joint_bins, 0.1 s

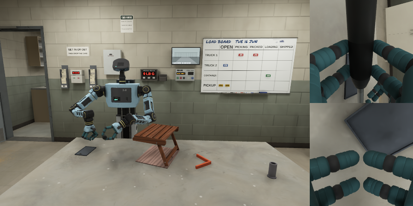R joints 41 40 -54 103 55 -97 90, 450 -182 58, -1 1 -100, 76 -65 -1, 3, tips 19 -10 109, 19 10 109, -19 10 109, -19 -10 109. L joints 31 13 -28 85 60 -54 123, 604 -8 155, 46 -75 -47, -5 -55 83, 21, tips 19 19 130, 19 -19 130, -19 -19 130, -19 19 130. Torso joints 690. Base. Camera 1825 425 625, -98 -6 -18, -6 100 0

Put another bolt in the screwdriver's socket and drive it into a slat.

130 128 126 126 129 129 114 7 128 128 128 128 128 128 128 128 128 128 128 128 125 135 133 137 136 127 115 15 128 128 128 128 128 128 128 128 128 128 128 128 128 128 128 128
